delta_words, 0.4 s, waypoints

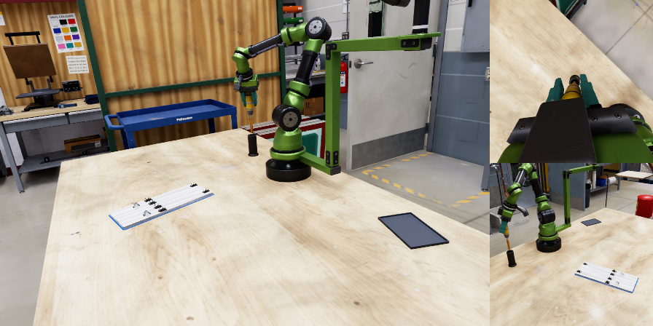R 5 238 1458, 10 90 42, 98 -1 -21, 34. Camera 473, -3 33 94, 100 8 0

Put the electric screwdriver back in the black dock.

R down 41 near 1 tipaway 0 close 10
